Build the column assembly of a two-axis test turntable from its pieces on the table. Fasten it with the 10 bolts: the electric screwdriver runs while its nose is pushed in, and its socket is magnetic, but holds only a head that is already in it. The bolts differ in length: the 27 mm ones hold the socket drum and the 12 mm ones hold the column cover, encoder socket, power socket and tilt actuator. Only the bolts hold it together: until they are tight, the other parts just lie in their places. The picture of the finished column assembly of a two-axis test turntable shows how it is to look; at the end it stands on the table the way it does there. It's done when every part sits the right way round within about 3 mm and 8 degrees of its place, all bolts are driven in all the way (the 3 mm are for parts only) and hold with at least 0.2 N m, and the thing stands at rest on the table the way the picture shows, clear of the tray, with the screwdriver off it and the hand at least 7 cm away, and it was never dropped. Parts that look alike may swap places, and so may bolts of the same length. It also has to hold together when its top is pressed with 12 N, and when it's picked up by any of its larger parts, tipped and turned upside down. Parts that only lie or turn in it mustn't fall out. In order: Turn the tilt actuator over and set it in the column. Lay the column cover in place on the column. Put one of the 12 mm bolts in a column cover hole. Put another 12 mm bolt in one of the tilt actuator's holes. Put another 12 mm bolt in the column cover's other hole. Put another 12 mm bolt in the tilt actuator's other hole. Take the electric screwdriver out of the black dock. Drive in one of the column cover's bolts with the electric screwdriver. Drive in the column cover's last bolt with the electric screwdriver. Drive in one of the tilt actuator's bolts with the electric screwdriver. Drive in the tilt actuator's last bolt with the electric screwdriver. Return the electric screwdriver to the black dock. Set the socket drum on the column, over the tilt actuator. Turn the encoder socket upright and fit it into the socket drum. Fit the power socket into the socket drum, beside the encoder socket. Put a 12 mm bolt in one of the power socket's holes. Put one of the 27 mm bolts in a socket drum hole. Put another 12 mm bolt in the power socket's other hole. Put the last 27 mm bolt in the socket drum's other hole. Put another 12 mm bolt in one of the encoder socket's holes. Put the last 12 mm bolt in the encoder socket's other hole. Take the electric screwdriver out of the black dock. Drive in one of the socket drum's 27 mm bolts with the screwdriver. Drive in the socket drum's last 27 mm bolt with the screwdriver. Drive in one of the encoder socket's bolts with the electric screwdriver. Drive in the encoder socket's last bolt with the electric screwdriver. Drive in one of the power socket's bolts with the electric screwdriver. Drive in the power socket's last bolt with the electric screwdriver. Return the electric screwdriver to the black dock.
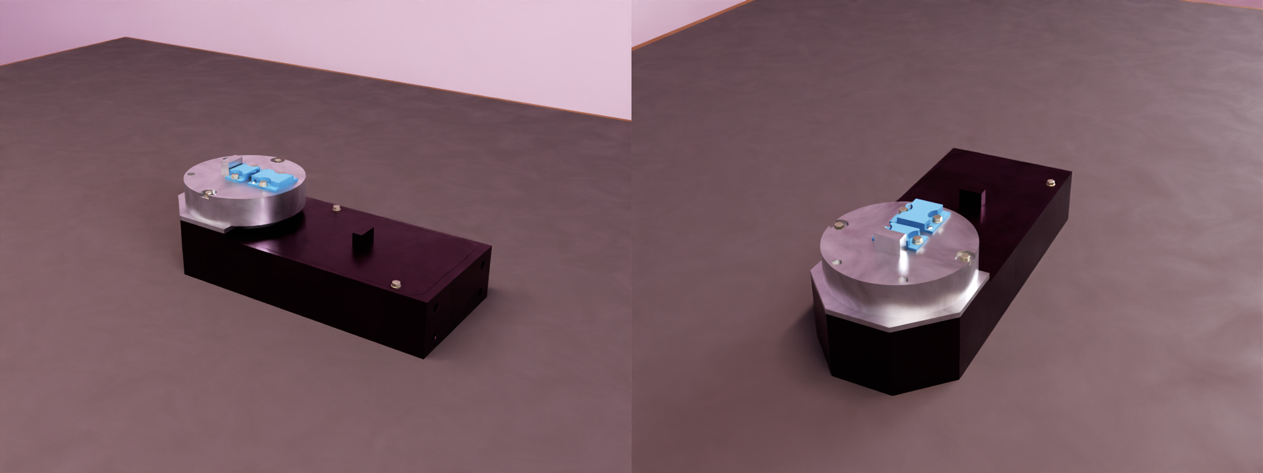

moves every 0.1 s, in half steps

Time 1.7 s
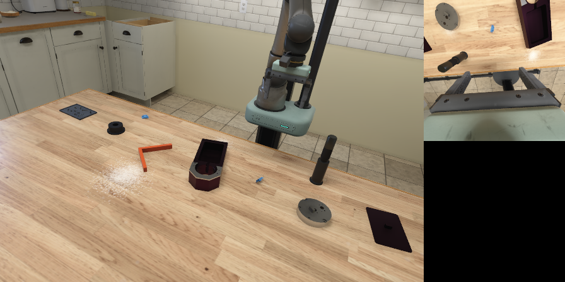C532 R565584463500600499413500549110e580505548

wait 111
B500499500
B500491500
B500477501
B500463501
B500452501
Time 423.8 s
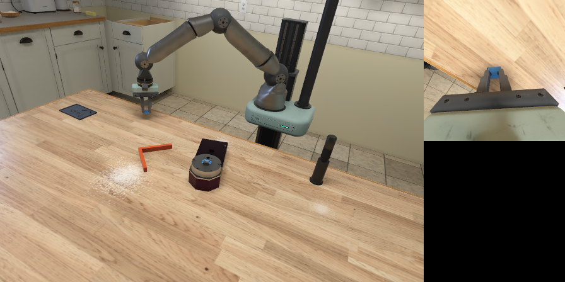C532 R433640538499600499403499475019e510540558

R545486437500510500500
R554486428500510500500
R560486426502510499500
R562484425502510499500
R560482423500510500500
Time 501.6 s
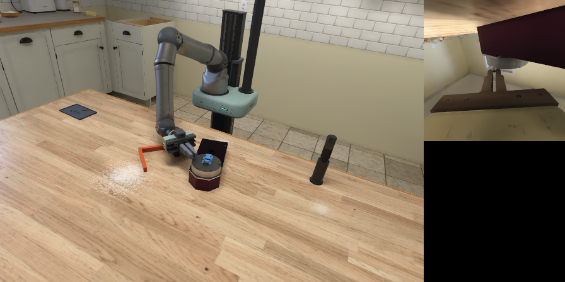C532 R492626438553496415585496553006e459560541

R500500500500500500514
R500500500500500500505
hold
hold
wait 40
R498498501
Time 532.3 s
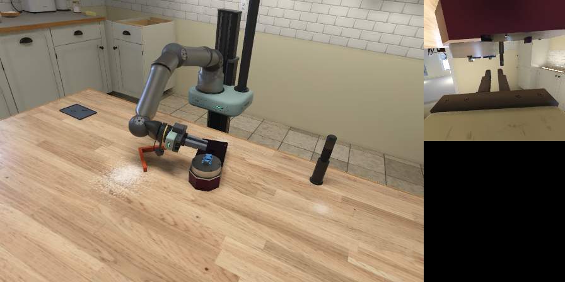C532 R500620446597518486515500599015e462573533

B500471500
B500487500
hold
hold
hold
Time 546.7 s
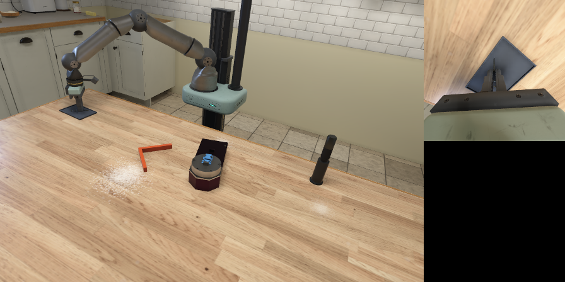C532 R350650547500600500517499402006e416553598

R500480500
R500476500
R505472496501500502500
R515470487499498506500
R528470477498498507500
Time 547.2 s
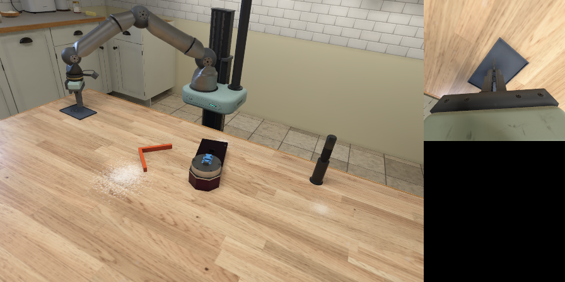C532 R351643545498600499518500402006e419548598

R543470468498498511500
R558470457498496514500
R569468452497494517500
R570468451496496518500
R573470451494496519500
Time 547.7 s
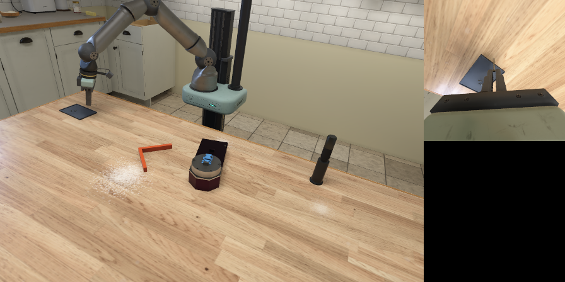C532 R368634534484599496521500402006e432532594

R575474450496494518500
R572472447496494518500
R567470446496496518500
R566472449496496518500
R569476449494496519500
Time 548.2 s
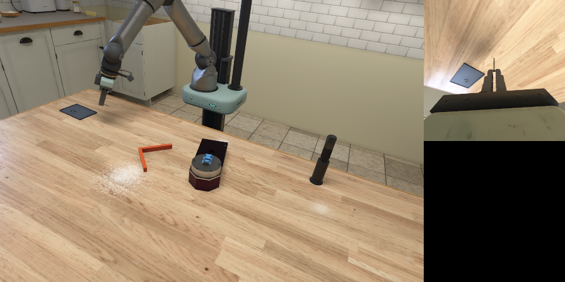C532 R388625519467594491526499403006e450520587

R574478448494496519500
R576480449494494519500
R577486446494494519500
R576490444494496519500
R575492443494496519500
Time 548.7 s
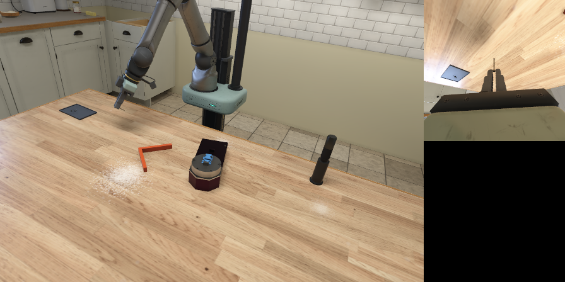C532 R410620504451586483531499405006e468515579

R573492444494494519500
R574496445494494519500
R574498448491496519500
R572498447491496519500
R574498445494494519500
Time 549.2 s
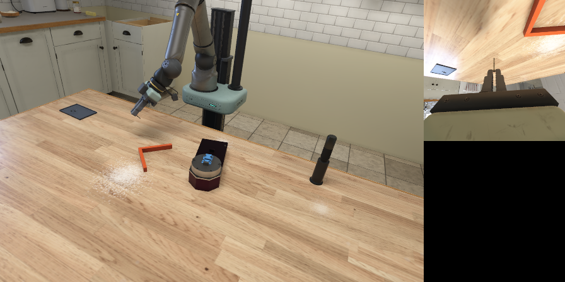C532 R431619489437574475536499407006e481517569

R576498444494494519500
R577498443491496519500
R577498443491496519500
R577498443491494519500
R578498445491494519500
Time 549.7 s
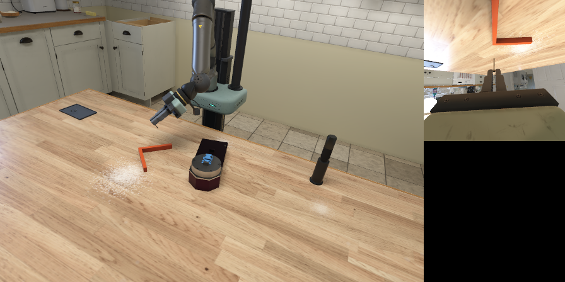C532 R453618474427560468540500408006e492523558

R578498445491494519500
R580496446491494519500
R576494449491494519500
R576496449491494519500
R576498449491494519500
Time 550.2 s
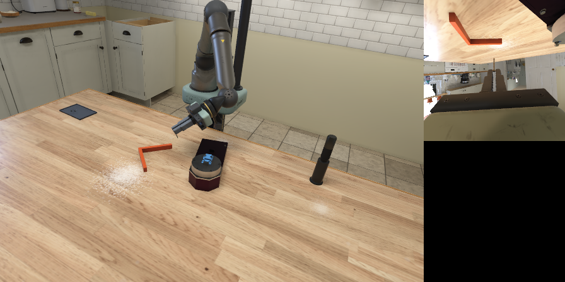C532 R475617459419543459545500411006e506534547

R579496449489494518500
R581496448489494518500
R581496445491494519500
R580498444491494519500
R577500446490494517500
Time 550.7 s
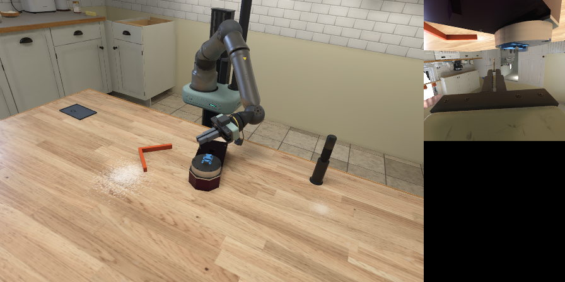C532 R498616444416524452550501413006e521550539

R576500449490494517500e544572475
R564502455491494514500
R550506463493496510500
R532512476496496508500
R516518488
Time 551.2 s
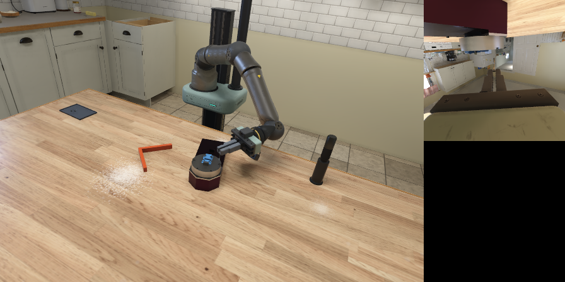C532 R514618433416511447553501415006e531567534

R505518496498498501500
R501516502
R500510503
R500506500
hold
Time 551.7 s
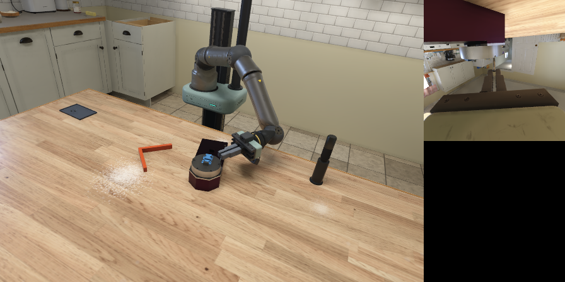C532 R515622433416510447554501416006e532570533

hold
hold
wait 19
R499500498502502503500
R499502496505502504500
R500504497504500502500
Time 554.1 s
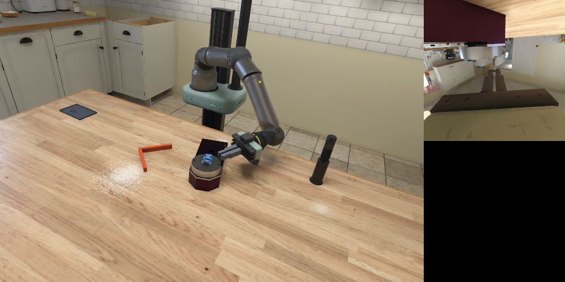C532 R515622432415509448553503415006e532571533

R500504500
R501502502
R502502503
R501500502
R497500500
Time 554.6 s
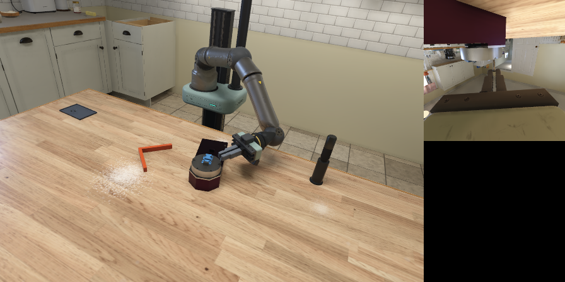C532 R515622433415509447553504415006e532571533

R494502499
R495502496
R499500496
R503500498
R506500501
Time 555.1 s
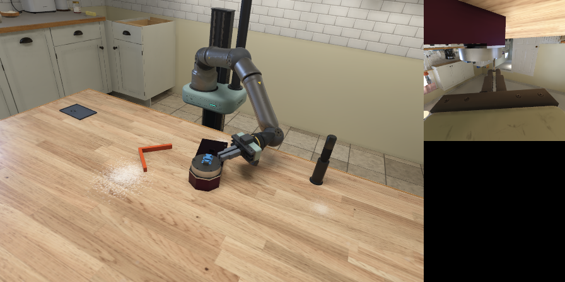C532 R515623432415509447553504415006e532572533

R504500502
R502500503
R501502504
R500500503
R497500500
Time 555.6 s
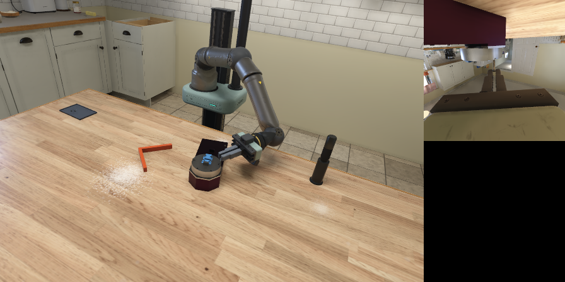C532 R515623433415509447553504415006e532572533

R498502497
hold
hold
R501502502
R501504502
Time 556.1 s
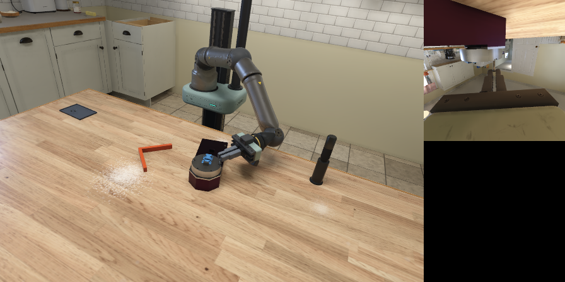C532 R515623432415509447553504415006e532572533

R500506500
R500508500
R501508502
R500508500
R500508500
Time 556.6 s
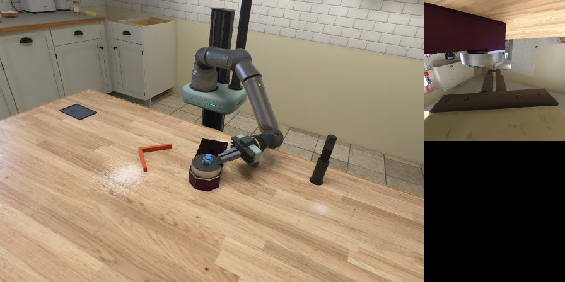C532 R515625432416509447553504415006e532573533

hold
R500502500
hold
hold
hold
